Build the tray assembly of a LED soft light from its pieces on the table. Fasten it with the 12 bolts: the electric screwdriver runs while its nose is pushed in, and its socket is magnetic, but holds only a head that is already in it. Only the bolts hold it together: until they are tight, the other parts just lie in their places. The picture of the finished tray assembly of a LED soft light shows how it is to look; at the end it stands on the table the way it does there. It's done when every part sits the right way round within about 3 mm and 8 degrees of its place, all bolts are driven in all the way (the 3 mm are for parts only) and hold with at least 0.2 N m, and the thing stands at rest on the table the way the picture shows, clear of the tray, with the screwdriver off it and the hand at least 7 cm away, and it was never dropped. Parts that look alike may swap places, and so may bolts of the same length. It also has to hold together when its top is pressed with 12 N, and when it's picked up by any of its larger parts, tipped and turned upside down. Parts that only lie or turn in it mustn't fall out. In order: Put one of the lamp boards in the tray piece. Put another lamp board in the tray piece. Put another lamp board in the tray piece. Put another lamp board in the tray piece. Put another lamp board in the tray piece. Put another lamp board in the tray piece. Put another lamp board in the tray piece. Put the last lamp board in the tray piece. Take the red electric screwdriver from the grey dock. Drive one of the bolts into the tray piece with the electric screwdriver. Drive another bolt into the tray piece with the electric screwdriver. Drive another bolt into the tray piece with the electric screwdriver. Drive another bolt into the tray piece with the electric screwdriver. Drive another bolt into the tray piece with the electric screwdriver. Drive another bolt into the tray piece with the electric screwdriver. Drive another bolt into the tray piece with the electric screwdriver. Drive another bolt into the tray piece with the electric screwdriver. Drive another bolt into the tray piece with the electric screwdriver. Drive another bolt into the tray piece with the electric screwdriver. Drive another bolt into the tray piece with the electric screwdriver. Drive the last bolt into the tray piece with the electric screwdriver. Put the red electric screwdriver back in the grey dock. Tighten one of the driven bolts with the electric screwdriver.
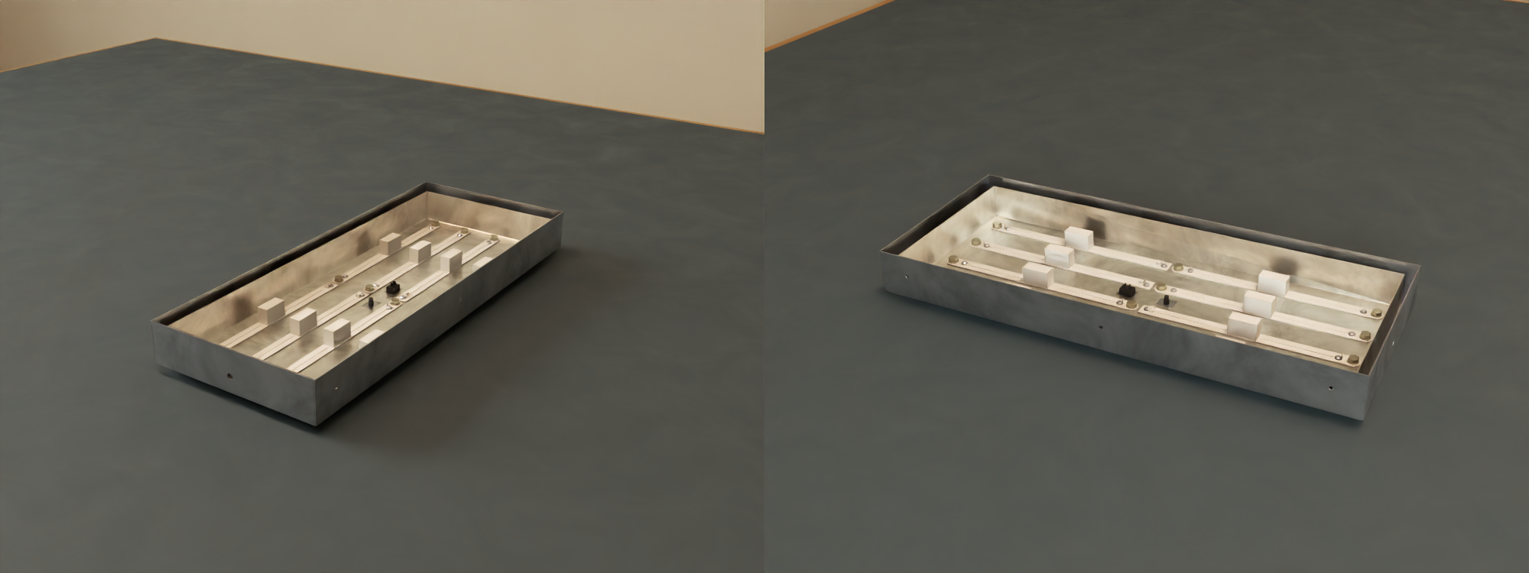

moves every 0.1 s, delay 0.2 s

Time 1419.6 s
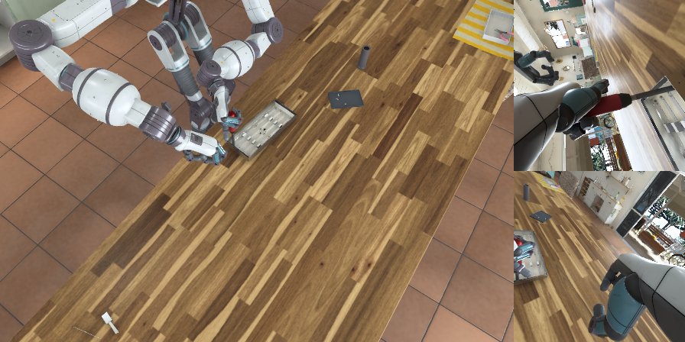C559 R456797441500600500600500492017t525532633i526585635m509555593e334720493 L490825501588538471529506596000t584383598i531459584m507459572e510827634

hold
hold
L501504500
hold
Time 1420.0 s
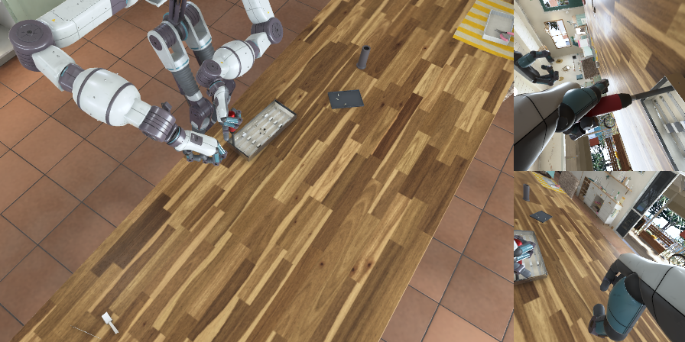C559 R456798441500600500600500492017t525532633i526585635m509555593e334720493 L490825500588538471529506596000t584383598i531459584m507459572e510827634

hold
hold
hold
hold
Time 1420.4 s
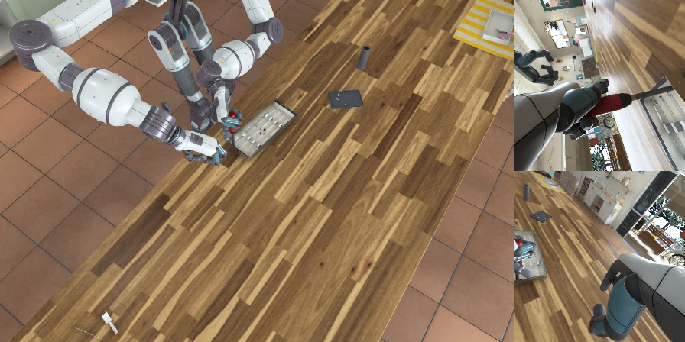C559 R456797441500600500600500492017t525532633i526585635m509555593e334720493 L490825501588538471529506596000t584383598i531459584m507459572e510827634

hold
L500504500
hold
hold
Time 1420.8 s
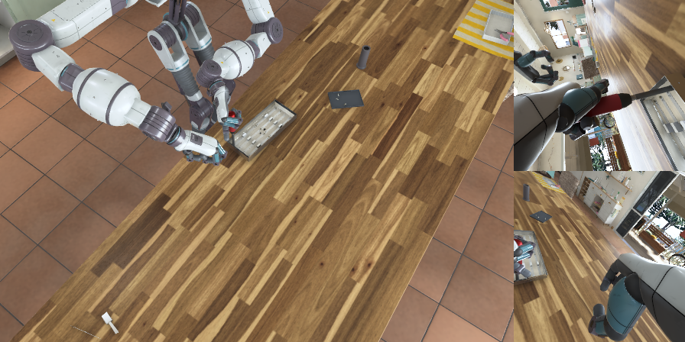C559 R456797441500600500600500492017t525532633i526585635m509555593e334720493 L490825501588538471529506596000t584383598i531459584m507459572e510827634

hold
L500504500
hold
L500504500
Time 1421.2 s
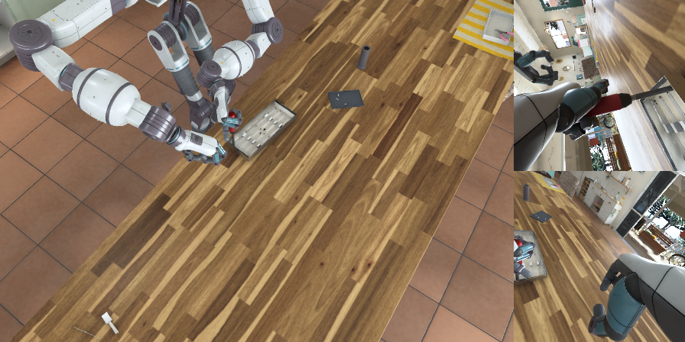C559 R456797441500600500600500492017t525532633i526585635m509555593e334720493 L490825501588538471529506596000t584383598i531459584m507459572e510827634

hold
L500504499
hold
hold
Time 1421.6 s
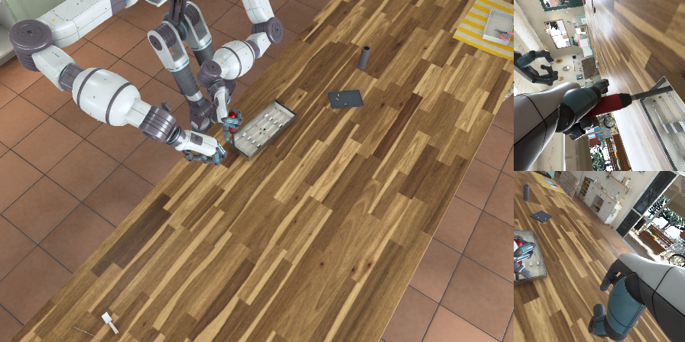C559 R456797441500600500600500492017t525532633i526585635m509555593e334720493 L490825501588538471529506596000t584383598i531459584m507459572e510827634

hold
hold
hold
hold
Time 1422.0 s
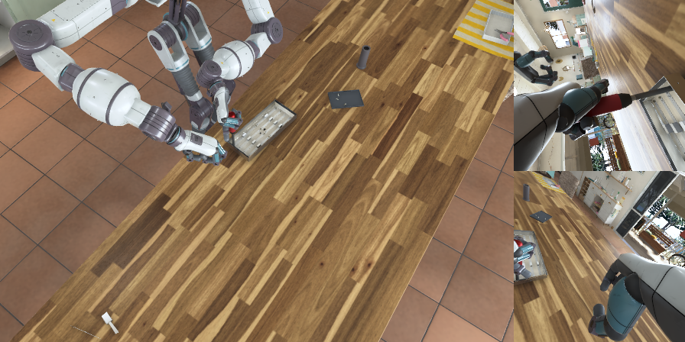C559 R456797441500600500600500492017t525532633i526585635m509555593e334720493 L490825500588539471529505596000t584383598i531459584m507458572e509827634

hold
hold
L501504500
hold
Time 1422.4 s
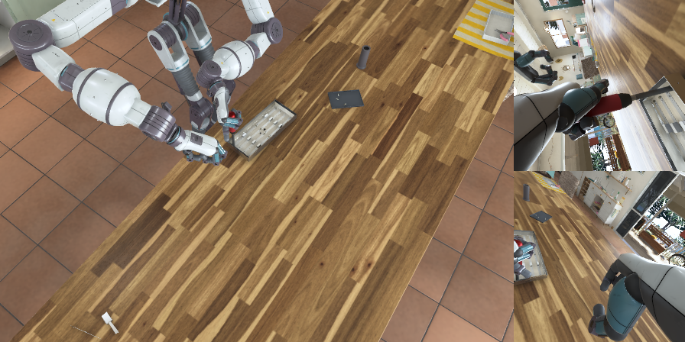C559 R456797441500600500600500492017t525532633i526585635m509555593e334720493 L490825500588539472528506596000t585383598i531459584m507458571e509827634

hold
hold
hold
hold
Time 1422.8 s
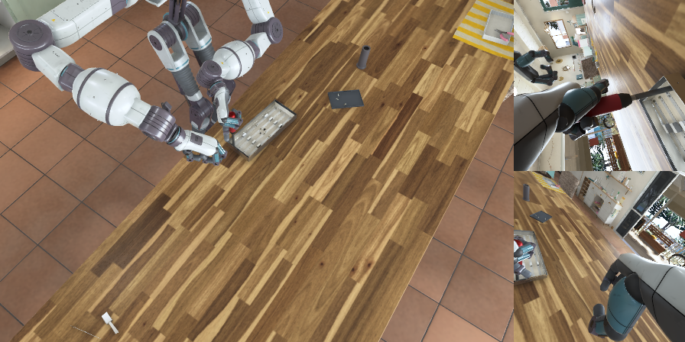C559 R456797441500600500600500492017t525532633i526585635m509555593e333720493 L490826500588539471529506596000t585383598i531459584m507458571e510827634

hold
hold
L501503499501500499500
L504502497502500502500
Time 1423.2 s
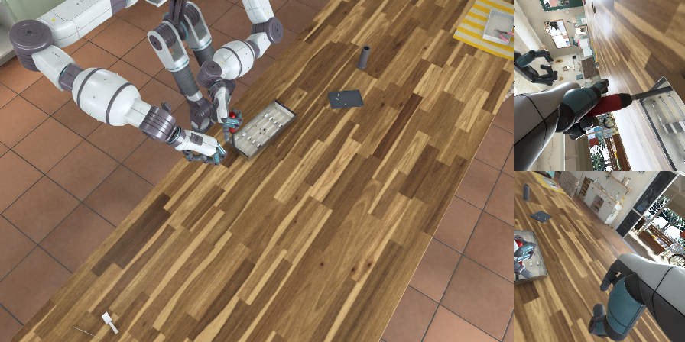C559 R456797441500600500600500492017t525532633i526585635m509555593e334720493 L490826500588539471529506596000t585383598i531459584m507458571e510827634

L508501493505500505500
L515504489508500510500
L520509486510500514500e507492488
L523513485511501516500e516486485
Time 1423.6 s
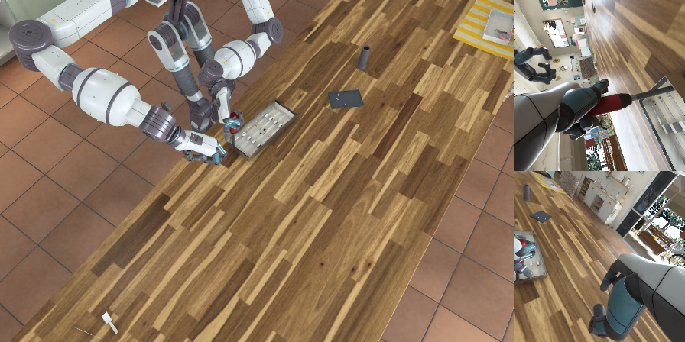C559 R456797441500600500600500492017t525532633i526585635m509555593e334720493 L491826499586543473528504596000t585383598i531459584m507458571e510826633

L522514485512501516500e526477482
L521515485511500516500e530473481
L519513487510500514500e526475484
L512505492506500509500
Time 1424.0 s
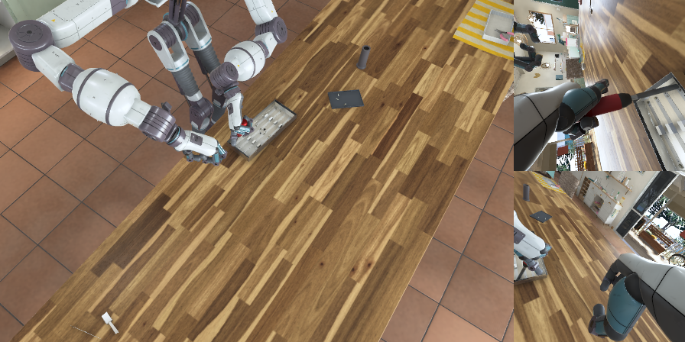C559 R456797441500600500600500492017t525532633i526585635m509555593e333720493 L499831494575564481529495596000t584383598i531459584m507458571e516821626

L506495496
L503489497
L504486497e508491495
L505488497e511489495
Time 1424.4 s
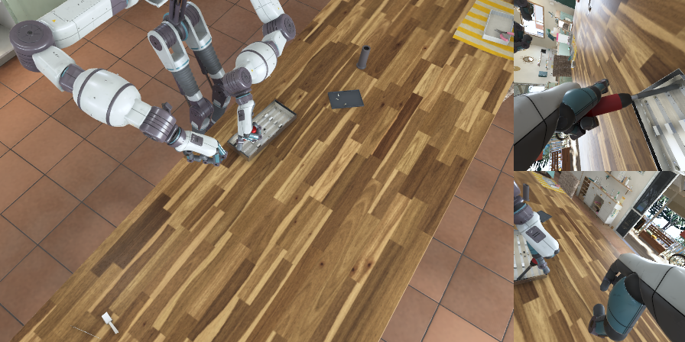C559 R457798440500600500600500492017t525532633i526585635m509555593e334720493 L505834490566574488529490595000t585383598i531459584m507458572e522814622

L504492497e511489496
L502496498
hold
hold
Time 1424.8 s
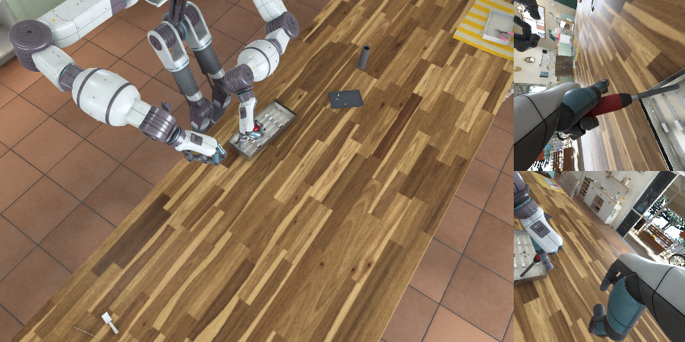C559 R456797440500600500600500492017t525532633i526585635m509555593e333720493 L507830489566574487530490595000t585383598i531459584m507458572e526810620

hold
hold
hold
L500500500
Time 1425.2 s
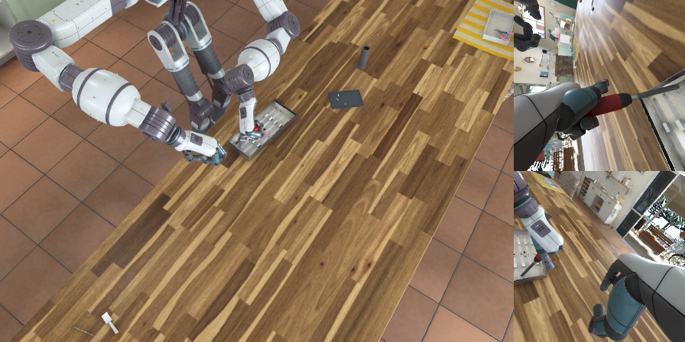C559 R456797440500600500600500492017t525532633i526585635m509555593e333720493 L507829489566574487530490595000t585383598i531459584m507458572e526809619

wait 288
L500494500
L501487501
L512482507
L526481516500499500500
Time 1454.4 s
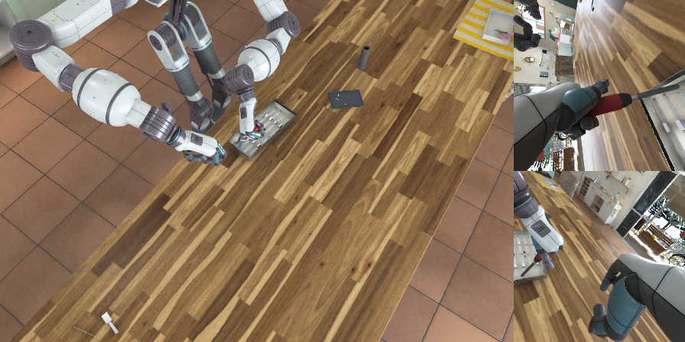C559 R456798440500600500600500492017t525532633i526585635m509555593e334720493 L507829489566574487530490595000t585383598i531459584m507458572e527809619

L539483524500498499500
L544486529500496498500e527494526
L545489531501494496500
L545489530500493494500
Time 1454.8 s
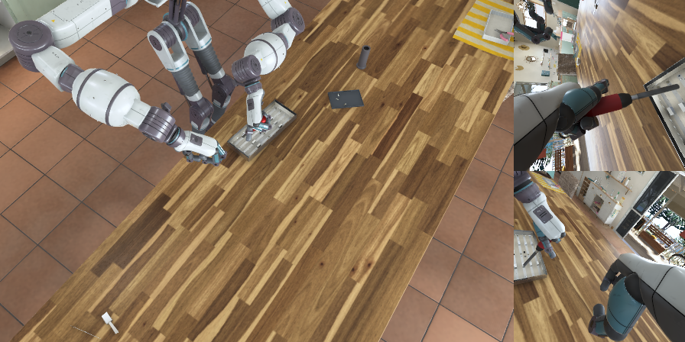C559 R456798440501600500600499492017t525532633i526585635m509555593e333720493 L516822494567573487529490595000t585383598i531459584m507458572e533808624

L543489530500492493500
L541489532500490493500
L541489534499489493500e517495525
L541491535499489493500
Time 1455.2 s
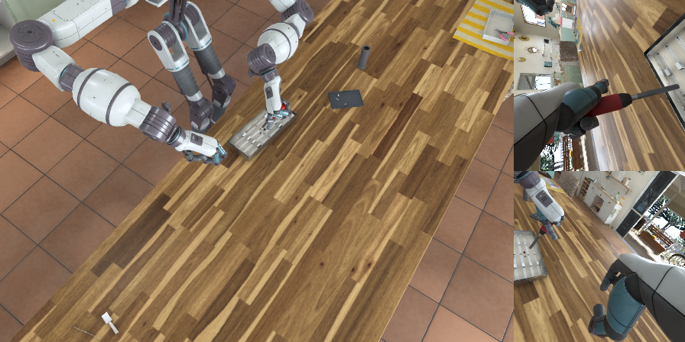C559 R456798440500600500600500492017t525532633i526585635m509555593e334720493 L535817507573568493519489597000t585383598i531459584m507458572e543806636

L541492535499489492500
L540494533499489493500
L539494532499490493500
L538495532498490493500e511495527
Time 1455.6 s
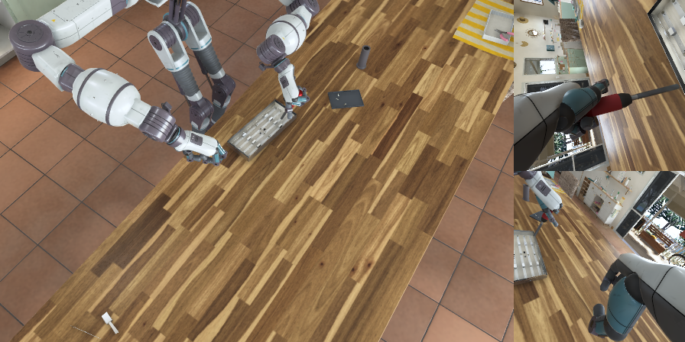C559 R457798440500600500600499492017t525532633i526585635m509555593e333720493 L552813522580560504503490599000t585383598i531459584m507458572e549804648

L538496533498489493500
L539497533498489493500
L539499534498489494500e507497528
L539499534497489494500
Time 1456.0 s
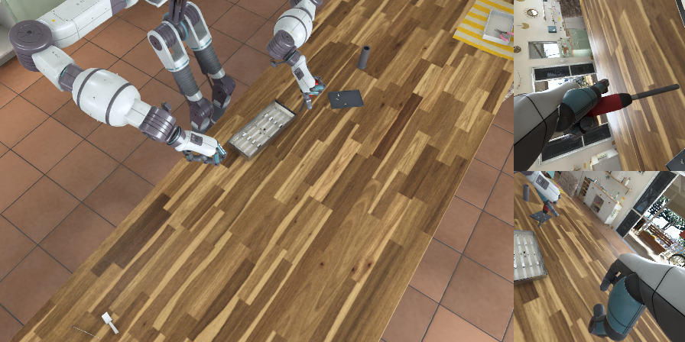C559 R456797440501600500600499492017t525532633i526585635m509555593e333719493 L569811536585551514488493599000t585383598i531459584m507458572e553803660

L539500533497490494500
L538502532497490494500e505497527
L539503532497491495500
L539505531497493496500
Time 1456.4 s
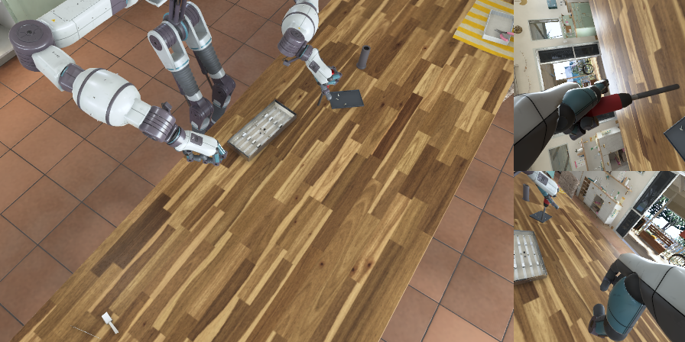C559 R456798440500600500600500492017t525532633i526585635m509555593e333719493 L586810551586545525473498596000t585383598i531459584m507458572e555802671

L539509528498495497500e504494527
L538512524499496498500
L531515518
L520518512
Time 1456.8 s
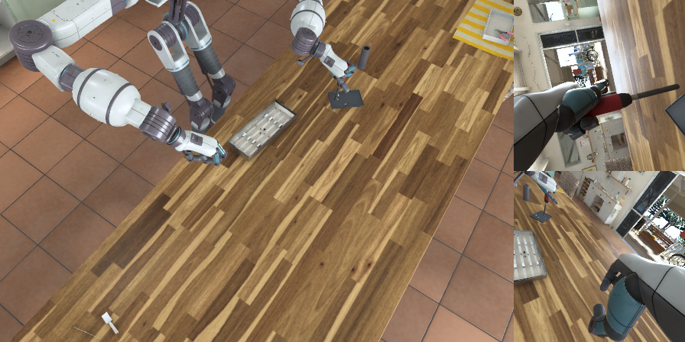C559 R456798440500600500600500492017t525532633i526585635m509555593e334720493 L602813564586540533462504593000t585383598i531459584m507458572e557800683

L510515506499500500500
L504511503
hold
L499501500
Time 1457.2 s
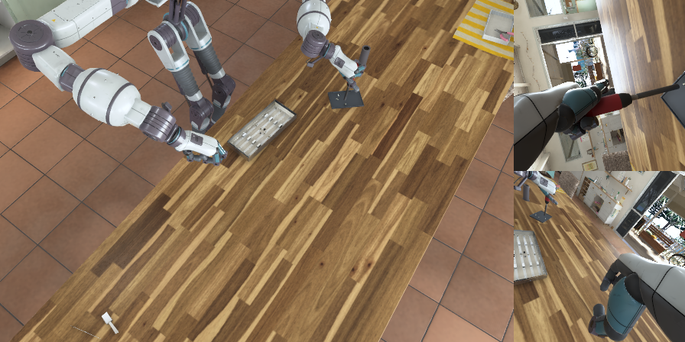C559 R457798440500600500600500492017t525532633i526585635m509555593e334720493 L612819570585539535460505592000t585383598i531459584m507458572e557800689

hold
hold
hold
hold
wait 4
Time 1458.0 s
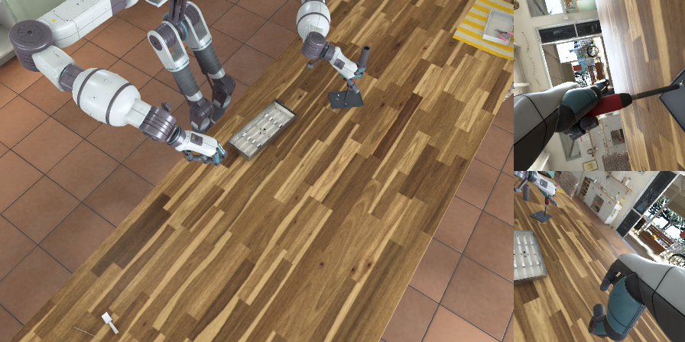C559 R456798440500600500600500492017t525532633i526585635m509555593e334720493 L612821570585539535460505592000t585383598i531459584m507458572e556800689

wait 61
L500500500
L500501501
L499503502e501498502
L498505502
L498507502
L498508501
L499506500
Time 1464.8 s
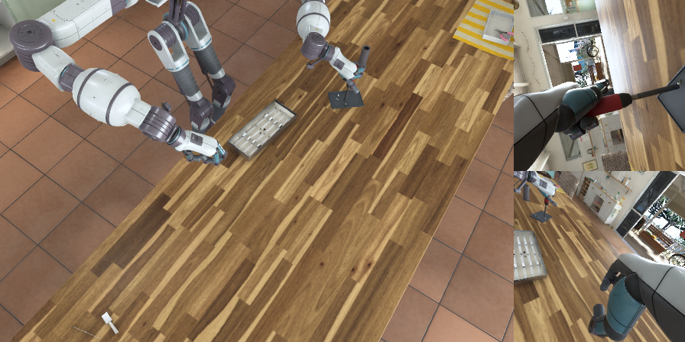C559 R456797440500600500600500492017t525532633i526585635m509555593e334719493 L612822571585539535460506592000t585383598i531459584m507458572e556800690

L500503499
L502502498
L503500498
L504499498
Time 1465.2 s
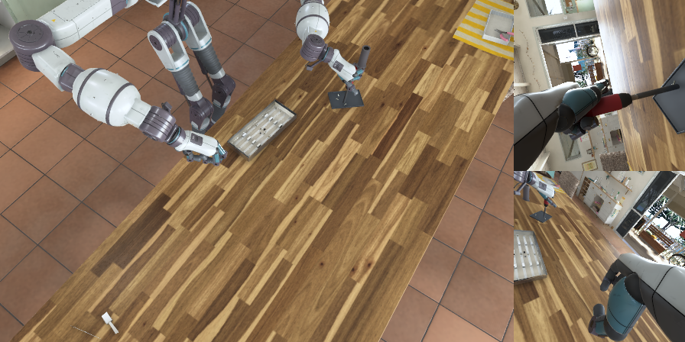C559 R456798440500600500600500492017t525532633i526585635m509555593e334720493 L611825571585539535460505592000t585383598i531459584m507458572e556801690

L503499498
L503499497
L502499497
hold
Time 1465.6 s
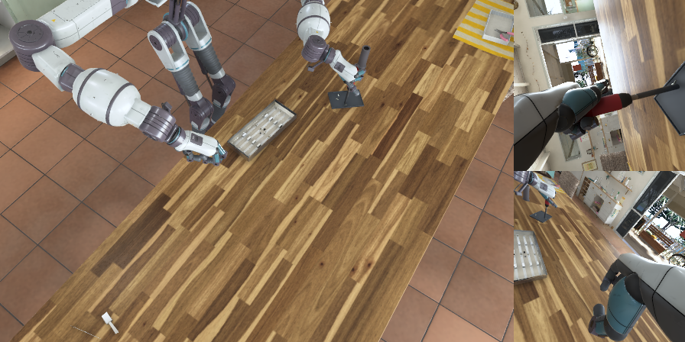C559 R456798440500600500600500492017t525532633i526585635m509555593e334720493 L613825570585539535460505592000t585383598i531459584m507458572e556801689

L500497500
L499495500
L499492499
L499490496
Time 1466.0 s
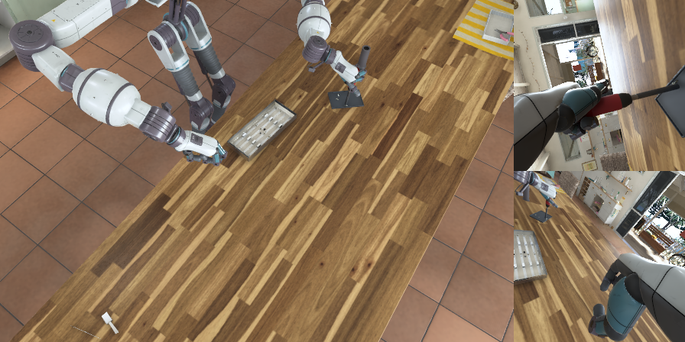C559 R456798440500600500600500492017t525532633i526585635m509555593e334720493 L613825569585539535460505592000t585383598i531459584m507458572e556801688

L500489494
L501491494
L501495496
hold
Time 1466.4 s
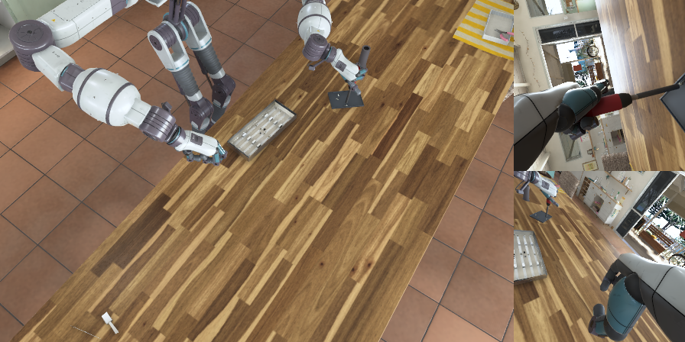C559 R456797440500600500600500492017t525532633i526585635m509555593e334720493 L613821568585539535460505592000t585383598i531459584m507458572e557800687

L499499500
hold
hold
hold
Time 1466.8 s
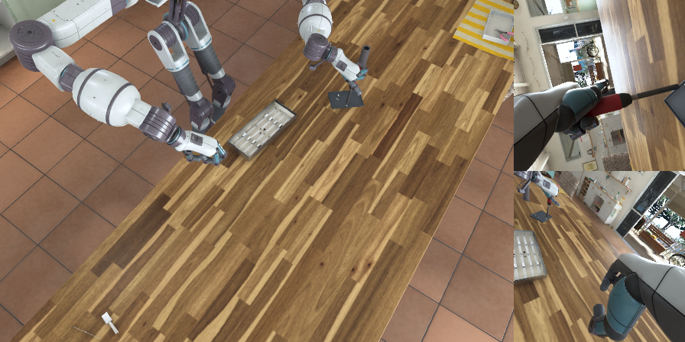C559 R456798440500600500600500492017t525532633i526585635m509555593e334720493 L614820567585539535460505592000t585383598i531459584m507458572e557800686

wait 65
L500499500
L503498500500499502500
L508497499501498505500e506494493
L519500498503494513500
L531507497506489521500
L538513499506487527500
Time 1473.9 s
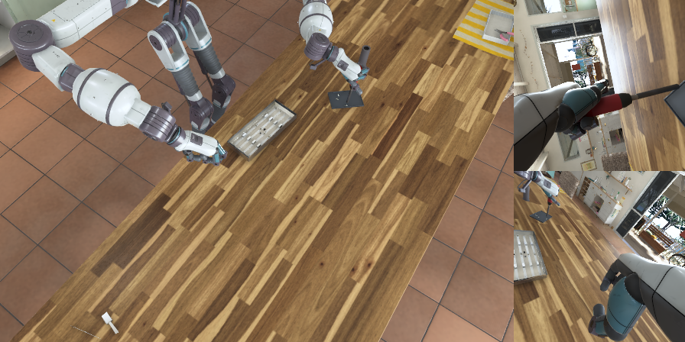C559 R456797441500600500600500492017t525532633i526585635m509555593e334720493 L615820567584541536459504591000t585383598i531459584m507458572e558799685

L538518502505486529500
L535523507503486530500
L532527511501486530500
L528531516499486529500
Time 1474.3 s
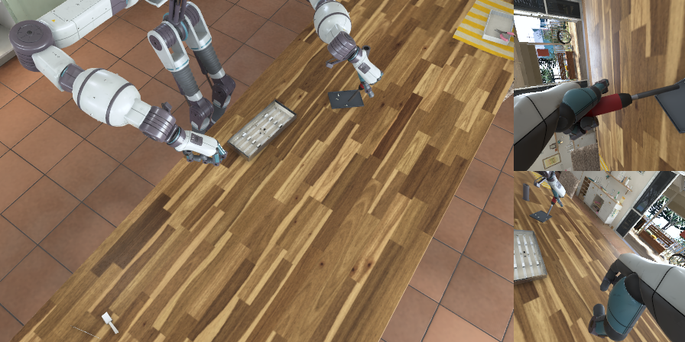C559 R456798440500600500600500492017t525532633i526585635m509555593e334720493 L628826568559561553446480582000t585383598i531459584m507458572e561795671

L525534518498486529500
L518536518497488527500
L512534516496489523500
L505526512496493514500
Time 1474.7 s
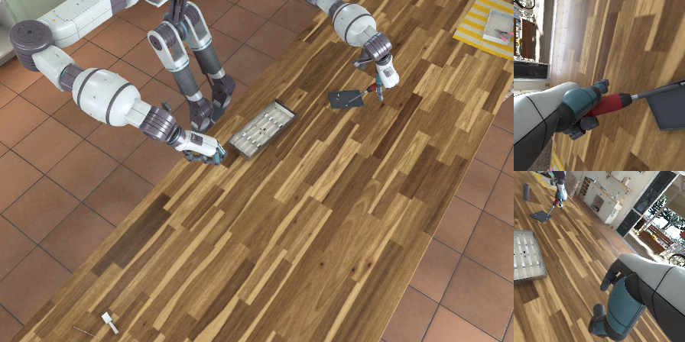C559 R456798441500600500600500492017t525532633i526585635m509555593e334720493 L638840574517576562445455570000t585383598i531459584m507458572e562791657

L502513505497497506500
L500503501
hold
hold
